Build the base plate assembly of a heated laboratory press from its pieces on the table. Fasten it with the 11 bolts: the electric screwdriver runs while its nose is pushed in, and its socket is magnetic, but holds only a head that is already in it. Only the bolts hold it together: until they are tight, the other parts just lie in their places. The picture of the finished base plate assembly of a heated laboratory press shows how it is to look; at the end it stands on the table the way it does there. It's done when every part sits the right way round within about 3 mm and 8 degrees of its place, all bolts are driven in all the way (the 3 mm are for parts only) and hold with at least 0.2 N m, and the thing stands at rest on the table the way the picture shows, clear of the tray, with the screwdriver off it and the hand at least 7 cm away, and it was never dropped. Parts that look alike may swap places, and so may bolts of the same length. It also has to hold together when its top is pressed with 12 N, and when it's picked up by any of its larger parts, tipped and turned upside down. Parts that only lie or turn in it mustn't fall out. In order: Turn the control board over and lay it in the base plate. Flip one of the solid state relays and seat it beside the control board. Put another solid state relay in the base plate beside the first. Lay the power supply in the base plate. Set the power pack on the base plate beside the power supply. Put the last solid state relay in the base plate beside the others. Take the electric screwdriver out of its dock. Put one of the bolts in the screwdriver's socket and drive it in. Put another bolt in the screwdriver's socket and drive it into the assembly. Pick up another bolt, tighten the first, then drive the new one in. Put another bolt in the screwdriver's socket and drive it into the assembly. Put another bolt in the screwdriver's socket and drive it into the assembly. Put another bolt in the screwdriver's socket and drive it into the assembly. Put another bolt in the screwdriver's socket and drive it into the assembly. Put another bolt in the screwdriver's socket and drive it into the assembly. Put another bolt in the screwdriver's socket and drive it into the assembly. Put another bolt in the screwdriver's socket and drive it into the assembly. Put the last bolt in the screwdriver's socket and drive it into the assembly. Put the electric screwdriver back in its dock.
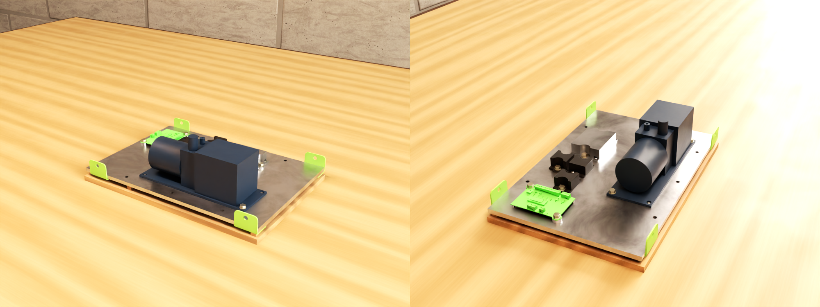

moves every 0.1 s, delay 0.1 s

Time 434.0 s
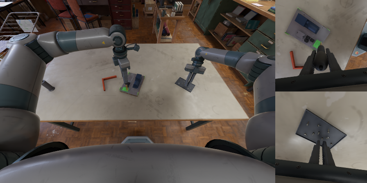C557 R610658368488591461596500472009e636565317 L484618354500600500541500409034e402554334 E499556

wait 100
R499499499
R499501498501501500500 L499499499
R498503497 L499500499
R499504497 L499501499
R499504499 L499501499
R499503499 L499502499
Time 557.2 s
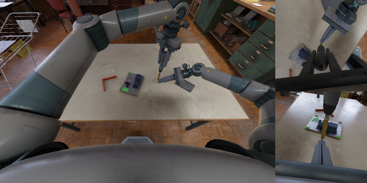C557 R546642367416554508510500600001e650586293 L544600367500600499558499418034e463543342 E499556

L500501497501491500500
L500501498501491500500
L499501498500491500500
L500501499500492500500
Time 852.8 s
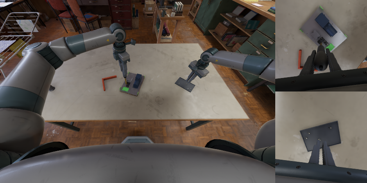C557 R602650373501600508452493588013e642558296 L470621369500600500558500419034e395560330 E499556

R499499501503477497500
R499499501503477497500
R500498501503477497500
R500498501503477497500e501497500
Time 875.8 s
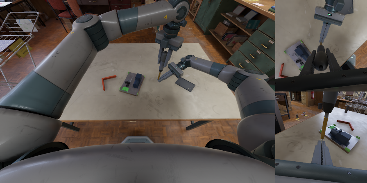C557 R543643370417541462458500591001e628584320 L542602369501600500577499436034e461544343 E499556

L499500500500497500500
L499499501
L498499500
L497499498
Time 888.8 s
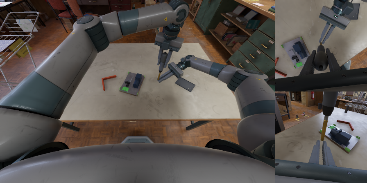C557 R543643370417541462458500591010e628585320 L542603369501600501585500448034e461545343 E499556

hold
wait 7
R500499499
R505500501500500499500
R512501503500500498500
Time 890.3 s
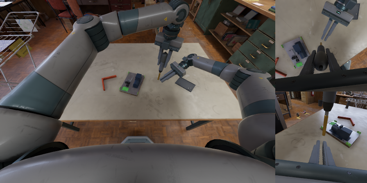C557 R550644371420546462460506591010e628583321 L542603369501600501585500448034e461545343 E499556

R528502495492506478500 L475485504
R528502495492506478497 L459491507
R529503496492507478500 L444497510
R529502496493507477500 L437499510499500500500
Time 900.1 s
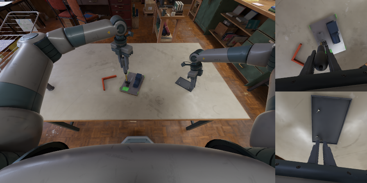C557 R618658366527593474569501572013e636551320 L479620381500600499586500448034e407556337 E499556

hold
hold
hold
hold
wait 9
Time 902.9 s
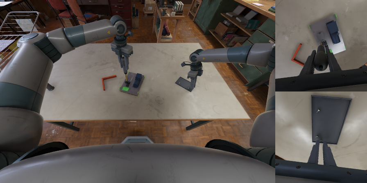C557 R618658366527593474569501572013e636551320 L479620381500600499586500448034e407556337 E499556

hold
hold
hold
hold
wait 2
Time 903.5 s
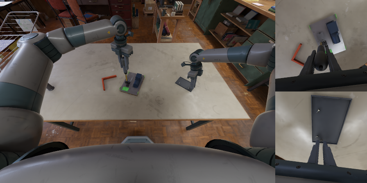C557 R618658366527593474569501572013e636551320 L479620381500600499586500448034e407556337 E499556

hold
R499499499
R499501498 L499499499
R499503497 L500499499
R500505497
R500504498 L500499499
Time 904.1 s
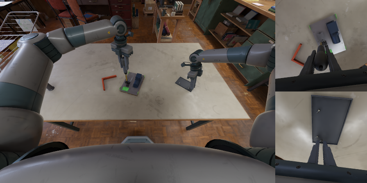C557 R618658366527593474569501572013e636551320 L479620381500600499586500448034e407556337 E499556

R500504499 L500499499
R499503499 L500499499
R499502499 L500499499
R499502499
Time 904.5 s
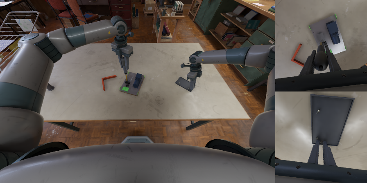C557 R618660365527593474569501572013e636552320 L480620381500600499586500448034e407556337 E499556

hold
R499498499
hold
hold
hold
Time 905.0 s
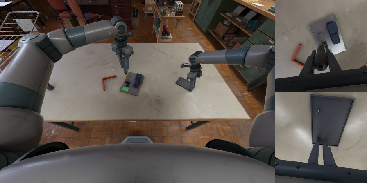C557 R618661365527593474569500572013e636553321 L480621381500600499586500448034e407557338 E499556

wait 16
R499499499
L498499498
R499500499
R499500499 L498500498
R499500499501500500497 L499500499
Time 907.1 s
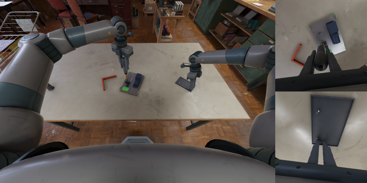C557 R618661365527593474569501572013e636553320 L480621381500600499586500448034e407557337 E499556

L499501500
hold
R499500499500500500497 L500501499
hold
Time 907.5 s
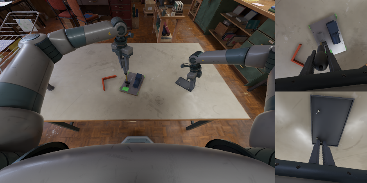C557 R618661366527593474569500572010e636553320 L480622381500600499586500448034e407557337 E499556

hold
hold
L499498499
R499501498500500500496
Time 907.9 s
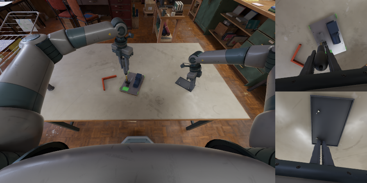C557 R618661366527593474569500572006e636553321 L480622381500600499586500448034e407557338 E499556

R499501498500500500497
hold
R499501498500500500509
hold
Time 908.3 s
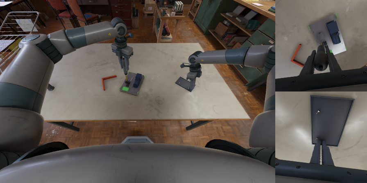C557 R618661366527593474569500572006e636553321 L480622381500600499586500448034e407557337 E499556

hold
hold
hold
hold
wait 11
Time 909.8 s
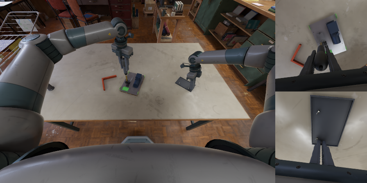C557 R618661366527593474569500572006e636553321 L480622381500600499586500448034e407557337 E499556

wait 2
L500499498
hold
L499499498
L498499499
L499499499
L500499499
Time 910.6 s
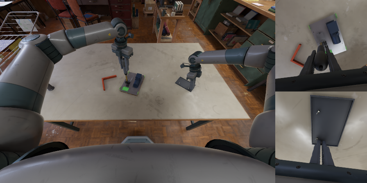C557 R618661366527593474569500572006e636553321 L480622381500600499586500448034e407558337 E499556

L501499500
L500498500
L499498499
L499498498
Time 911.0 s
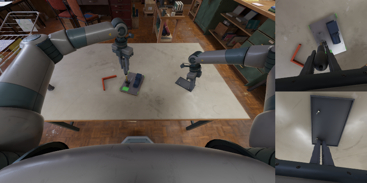C557 R618661366527593474569500572006e636553321 L480622381500600499586500448034e407558338 E499556

hold
L499499499
hold
hold
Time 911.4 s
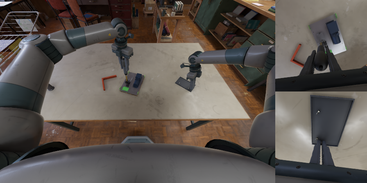C557 R618661366527593474569500572006e636553321 L480622381500600499586500448034e407558337 E499556

hold
hold
hold
hold
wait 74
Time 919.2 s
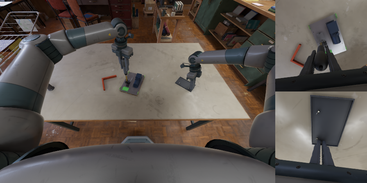C557 R618661366527593474569500572006e636553321 L480622381500600499586500448034e407558337 E499556

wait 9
L499501499
L499503499
hold
L499504499
hold
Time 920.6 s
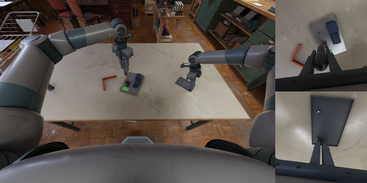C557 R618661366527593474569500572006e636553321 L480623381500600499586500448034e407558338 E499556

hold
L499503499
L499504499
hold
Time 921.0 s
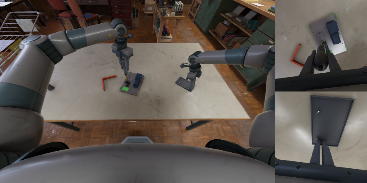C557 R617659365527593474570500572006e634551320 L479622381500600499585500448034e405557338 E499556

hold
hold
L499504499
hold
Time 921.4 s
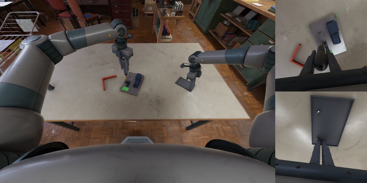C557 R617659365527593474570500572006e634551320 L479622381500600499585500448034e406557338 E499556

hold
hold
hold
L499504499
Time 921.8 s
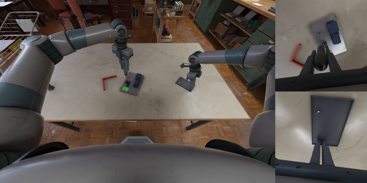C557 R617659365527593474570500572006e634551320 L479622381500600499585500448034e406557338 E499556

hold
hold
L499504499
hold
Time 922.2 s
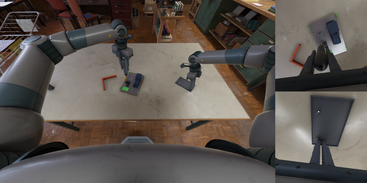C557 R617659365527593474570500572006e634551320 L479622381500600499585500448034e406557338 E499556

hold
L499504499
hold
hold
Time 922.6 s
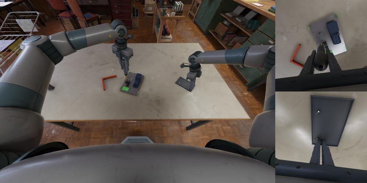C557 R617659365527593474570500572006e634551320 L479623381500600499585500448034e406557338 E499556

L499504499
hold
L499504499
hold
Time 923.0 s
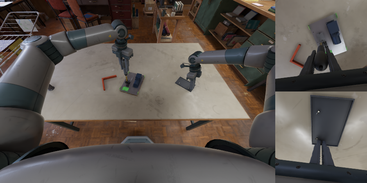C557 R617659365527593474570500572006e634551320 L479623381500600499585500448034e406557338 E499556

L499504499
hold
hold
hold
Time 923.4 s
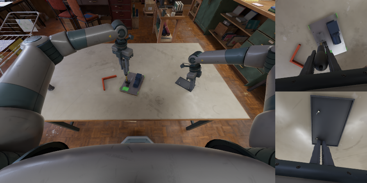C557 R617659365527593474570500572006e634551320 L479623381500600499586500449034e406557338 E499556

hold
hold
Le503518499
hold
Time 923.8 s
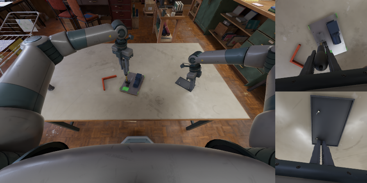C557 R617659365527593474570500572006e634551320 L479623381500600499585500448034e406557338 E499556

hold
hold
L499504499
hold
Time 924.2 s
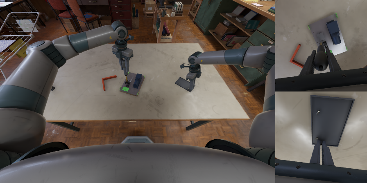C557 R609657358527593474570500572006e627549313 L471621374500600499585500448034e399559331 E499556

hold
hold
hold
hold
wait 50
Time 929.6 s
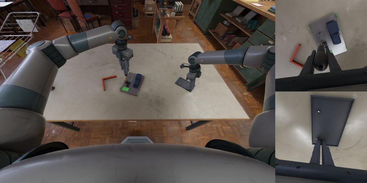C557 R617660365527593474570500572006e634552320 L479624381500600499585500448034e406562338 E499556

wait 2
R500499499
R500496500
R499492503
R497491512
R495493519
R495498522
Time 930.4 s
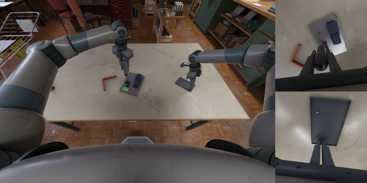C557 R616658367527593474570500572006e634551320 L479624381500600499585500448034e406562338 E499556

R496501519
R497504512
R499505506
R499504502
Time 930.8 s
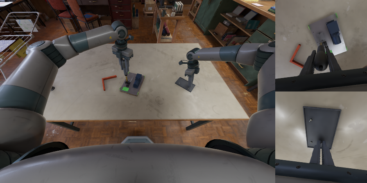C557 R616661374527593473569500572006e630554325 L480625381500600499586500448034e407564337 E499556

R500502500501500500515
R499500500501500500508
R499499499500500500497
hold
